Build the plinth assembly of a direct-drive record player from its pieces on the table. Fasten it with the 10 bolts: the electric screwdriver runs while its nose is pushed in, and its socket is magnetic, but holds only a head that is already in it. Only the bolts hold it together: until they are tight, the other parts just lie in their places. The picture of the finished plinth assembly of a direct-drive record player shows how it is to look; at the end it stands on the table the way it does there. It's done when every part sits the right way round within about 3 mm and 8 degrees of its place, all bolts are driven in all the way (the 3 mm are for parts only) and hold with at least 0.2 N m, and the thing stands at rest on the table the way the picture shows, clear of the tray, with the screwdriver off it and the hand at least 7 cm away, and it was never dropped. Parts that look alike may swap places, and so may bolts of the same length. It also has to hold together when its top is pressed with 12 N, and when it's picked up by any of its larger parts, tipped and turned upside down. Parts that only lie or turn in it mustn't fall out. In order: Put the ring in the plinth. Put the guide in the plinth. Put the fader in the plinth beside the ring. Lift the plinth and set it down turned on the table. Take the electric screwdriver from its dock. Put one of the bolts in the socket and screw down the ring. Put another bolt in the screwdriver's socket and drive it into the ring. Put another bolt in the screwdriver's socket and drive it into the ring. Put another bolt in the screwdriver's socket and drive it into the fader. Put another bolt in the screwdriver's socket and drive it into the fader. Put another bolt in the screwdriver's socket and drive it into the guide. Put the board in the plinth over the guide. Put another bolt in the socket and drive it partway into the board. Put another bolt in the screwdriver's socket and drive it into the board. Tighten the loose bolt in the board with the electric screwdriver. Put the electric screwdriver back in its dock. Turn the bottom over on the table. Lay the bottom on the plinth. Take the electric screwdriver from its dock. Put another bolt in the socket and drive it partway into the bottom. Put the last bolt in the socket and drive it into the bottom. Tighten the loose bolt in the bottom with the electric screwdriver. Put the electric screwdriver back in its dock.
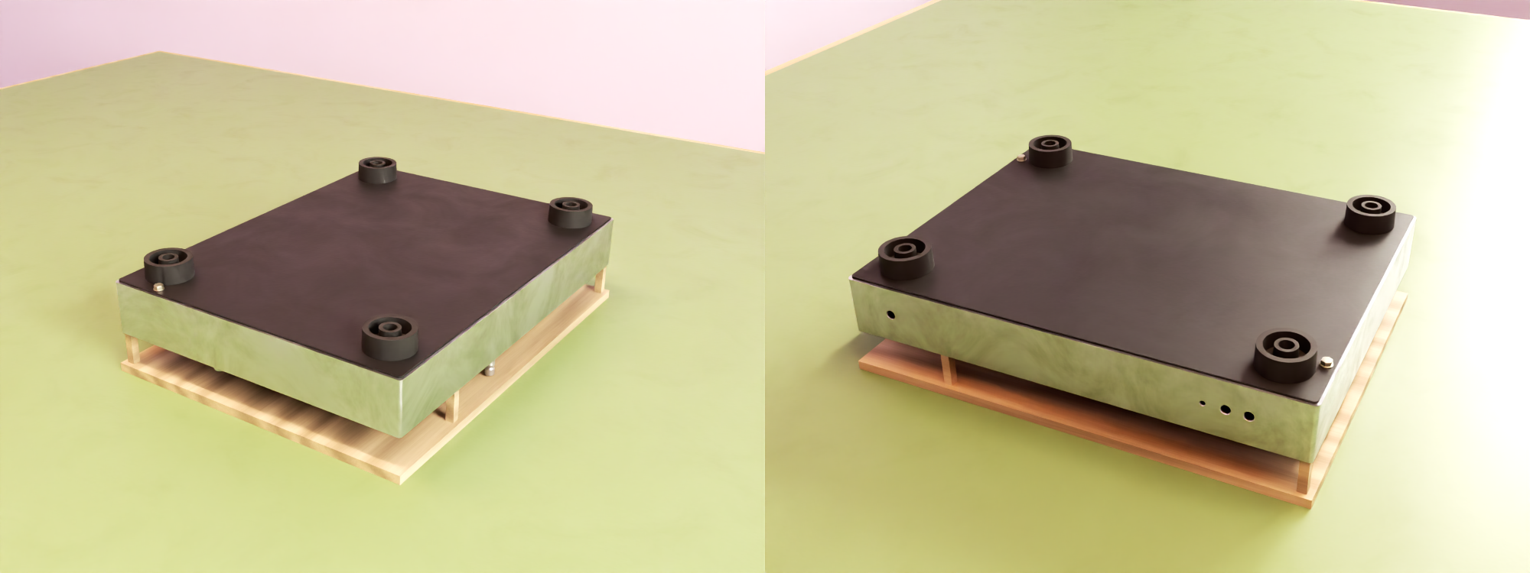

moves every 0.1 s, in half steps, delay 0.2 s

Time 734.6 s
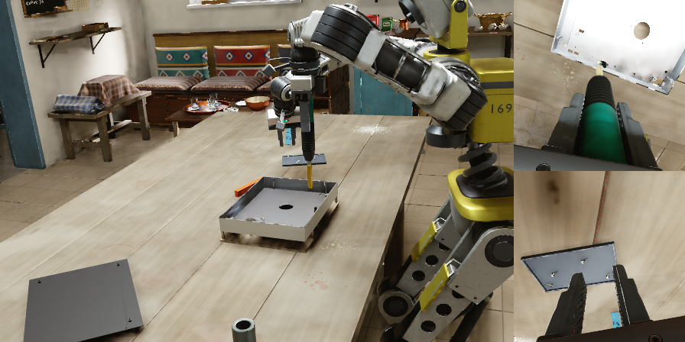C521 R515647694504591541400504501028e574572698 L522601574500600500527500596031e533538503

R505518600518504500500e509506504
R503518599518502500500
R503516599519502502508
R505516600519502502500e506524505
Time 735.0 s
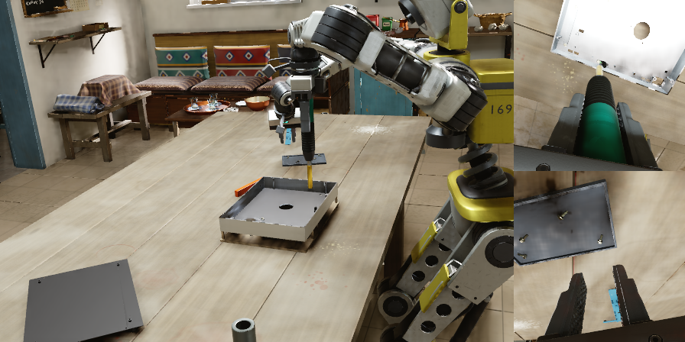C521 R516651719505584554400503505028e578574700 L522601574500600500527500596031e533539503

R506516598517504502500
R506516598517504502500
R504514593517502502500 L500498500
R503514581514502502500
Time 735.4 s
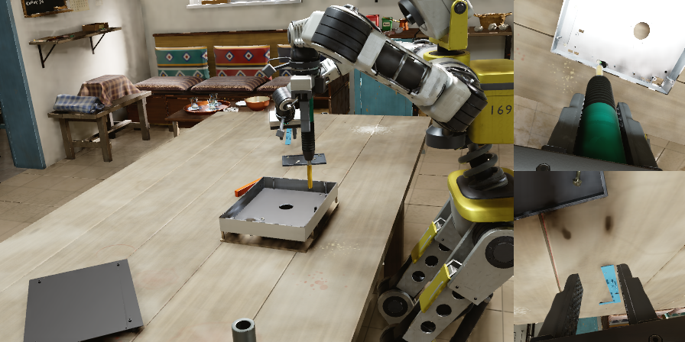C521 R518655738506577563400502507036e578578701 L522601574500600500527500596031e533539503

R501516563513500502500
R498514537506500501500
R498512517
R497506505
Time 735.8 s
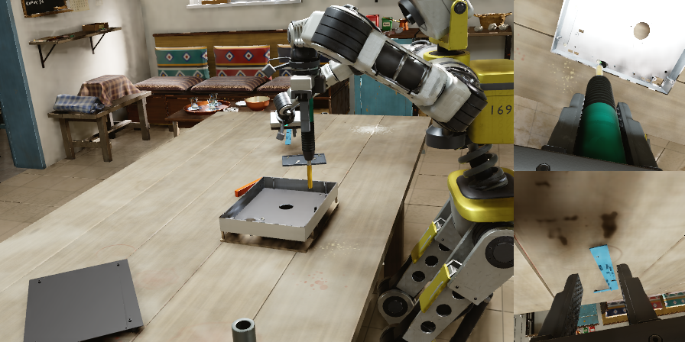C521 R518658755506571570400500509036e575584699 L522601574500600500527500596031e533539503

hold
hold
hold
hold
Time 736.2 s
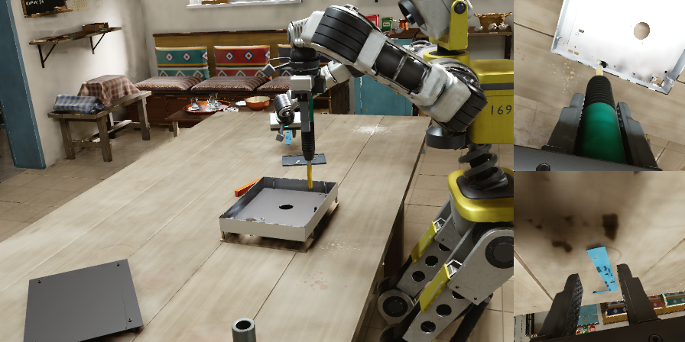C521 R518659756506571570400500509036e575584699 L522601574500600500527500596031e533539503

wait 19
R501502503
R499510511
R499518520
R501522525
R500524527
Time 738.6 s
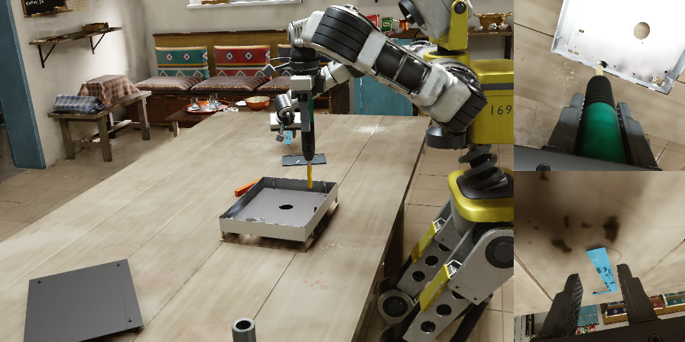C521 R518660756506571570400500509036e574585698 L522601574500600500527500596031e533539503

R500522522
R503516517
R502510510
R501506507
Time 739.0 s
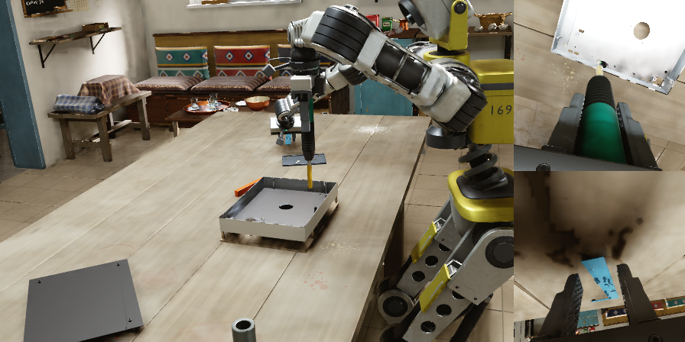C521 R518665762506571570400500509036e571591695 L522601574500600500527500596031e533539503

R500504504
R500504504
hold
hold
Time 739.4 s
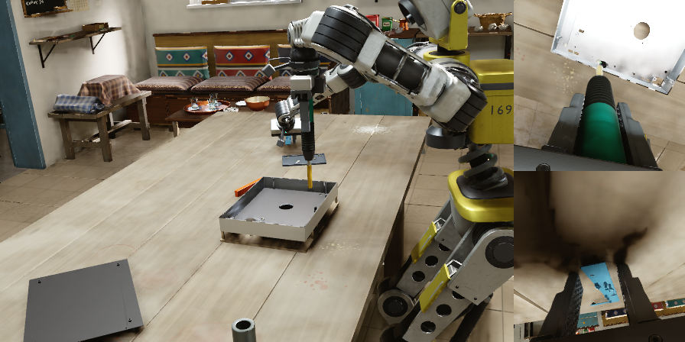C521 R519667764506571570400500509036e570592695 L522601574500600500527500596031e533539503

R499504502500500500497
hold
R502504501500498500497
R502504501500498500497
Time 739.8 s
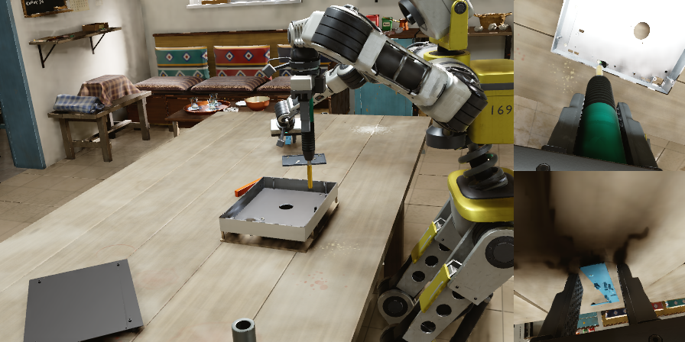C521 R518667764506571570400500509033e570593694 L522601574500600500527500596031e533539503

R502504501500500500497
R500504500500500500497
R500504500500500500497
R500504500500500500497
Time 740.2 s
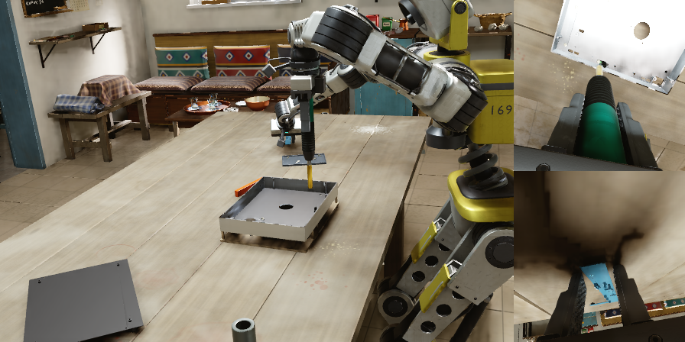C521 R519667764506570571400500508028e570592695 L522601574500600500527500596031e533539503

R499504502500500500497
R500504500500500500497
R502504501500500500497
hold
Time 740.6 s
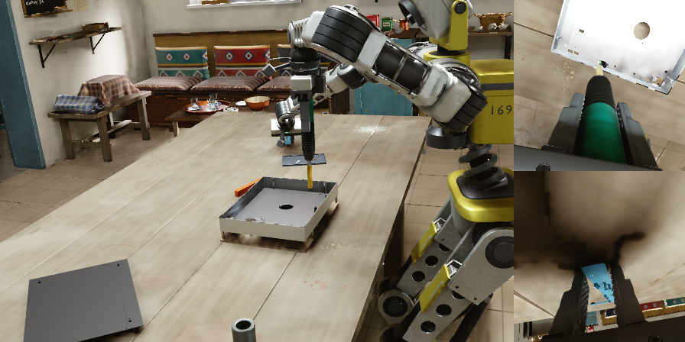C521 R518667764506570571400500508023e570592695 L522601574500600500527500596031e533539503

R502504501498500499497
hold
hold
R502504501500500500497
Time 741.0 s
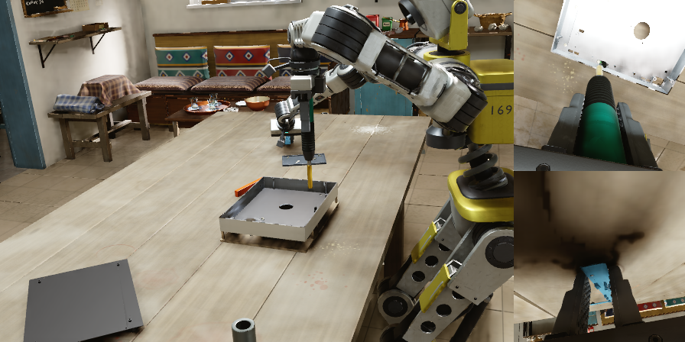C521 R518667764506570571400500508020e570592695 L522601574500600500527500596031e533539503

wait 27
R501500498
R497490492500502500500
R492478476500504500500
R480478448500506500500
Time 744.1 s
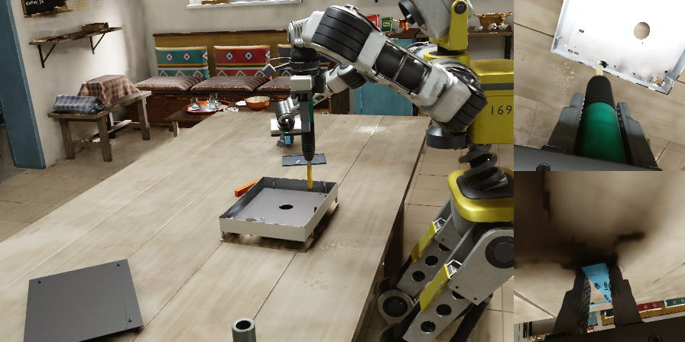C521 R518667763506570571400500508020e570592695 L522601574500600500527500596031e533539503

R472488424500510500500
R467498411500512500500
R465500407500514500500
R465502406500514500500
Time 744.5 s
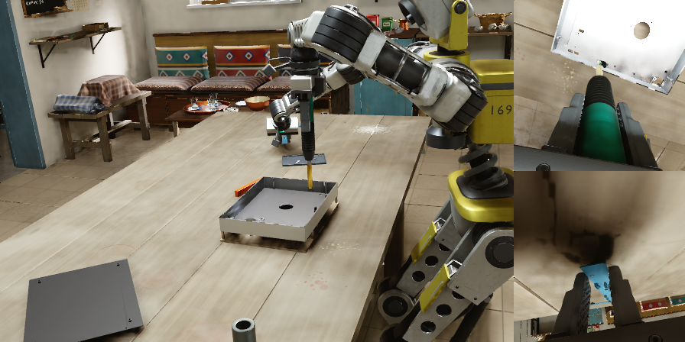C521 R513663751510570570401500514020e567588693 L522601574500600500527500596031e533539503

R465504406500512500500
R467504407498512499500
R467500407498512499500
R467500411500512500500
